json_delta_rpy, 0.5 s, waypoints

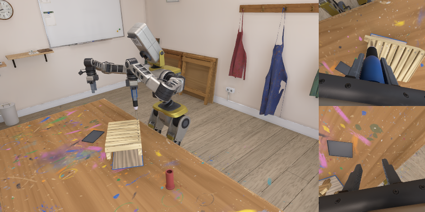R 380 -329 283, 0 0 -100, -63 -77 0, 46. L 309 117 332, 1 -1 -100, 52 85 0, 36. Base. Camera 992 1244 868, -55 -72 -42, -77 63 -6

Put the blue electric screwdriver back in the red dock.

{"right": {"position": {"x": 0.4, "y": 0.1, "z": -0.2}}, "left": {"position": {"x": 0.1, "y": 0.2, "z": -4.8}, "rotation": {"roll": 0.1, "pitch": 0.3, "yaw": -0.1}, "grip": 0.24}}
